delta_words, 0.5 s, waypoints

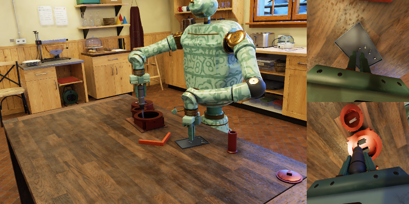R -97 424 1568, 1 100 1, 97 -1 24, 36. L 158 580 1282, 0 100 0, 50 0 87, 11. Base. Camera 615, -2 29 96, 100 6 0

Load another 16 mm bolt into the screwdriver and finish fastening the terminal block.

R down 6 tipaway 0 close 10 L down 16 ccw 1 B500500500
